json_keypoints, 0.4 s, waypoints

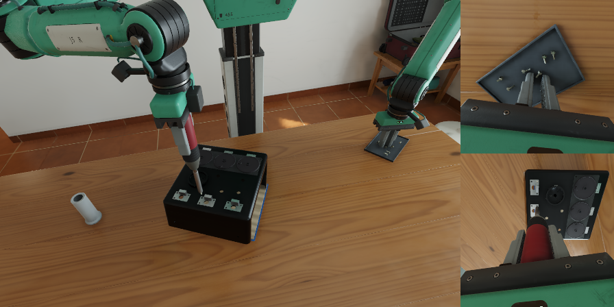R 565 -240 312, 0 1 -100, -96 26 0, 36. L 379 407 15, 0 0 -100, -16 -99 0, 13. Camera 963 -194 624, -74 7 -67, 16 98 -8
{"right": {"points": [564.5, -240.8, 432.0, 591.8, -247.5, 312.0, 537.4, -232.6, 312.1]}, "left": {"points": [378.5, 406.9, 135.4, 376.3, 390.7, 15.4, 381.5, 423.3, 15.5]}}

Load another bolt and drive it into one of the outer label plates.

{"right": {"points": [564.2, -241.2, 433.7, 574.2, -243.1, 313.7, 554.6, -237.7, 313.7]}, "left": {"points": [378.3, 407.1, 134.1, 377.2, 397.3, 14.1, 380.4, 417.0, 14.2]}}
